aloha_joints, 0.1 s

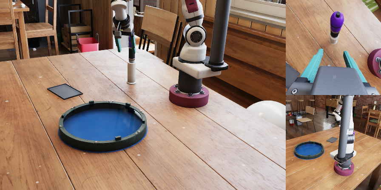R joints 28 10 124 -49 67 107, 194 -221 186, -31 -33 -89, -73 68 0, 56. Camera 787 1018 585, -44 -80 -41, -88 47 3
[0.489, 0.183, 2.168, -0.854, 1.164, 1.863, 0.70]

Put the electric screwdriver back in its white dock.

done
